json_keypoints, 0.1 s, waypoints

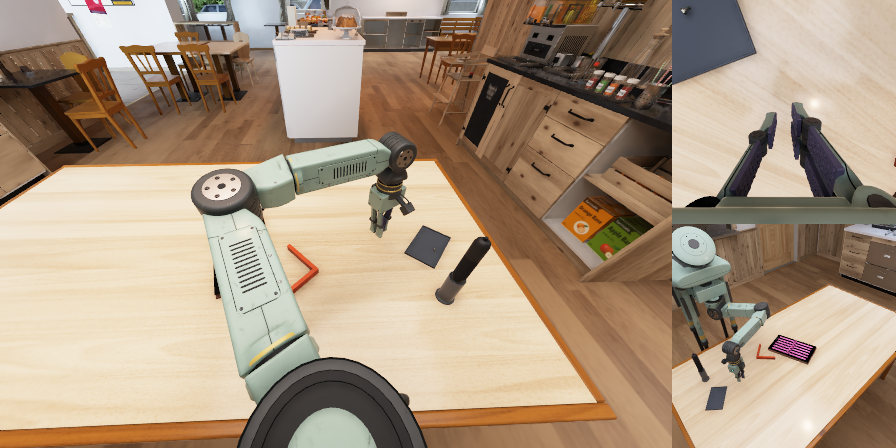R 703 -153 70, 0 0 -100, -53 85 0, 18. Base. Head -2 45. Camera 237 -3 558, 71 -2 -71, -4 -100 0
{"arm": {"points": [703.3, -153.7, 190.3, 713.3, -169.6, 70.3, 692.8, -137.2, 70.4]}, "base": [0.0, 0.0, 0.000], "head": [-0.035, 0.787]}

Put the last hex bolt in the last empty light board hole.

{"arm": {"points": [685.2, -243.3, 172.1, 686.4, -262.5, 52.2, 684.3, -224.2, 52.1]}, "base": [0.0, 0.2, 0.000], "head": [-0.039, 0.787]}
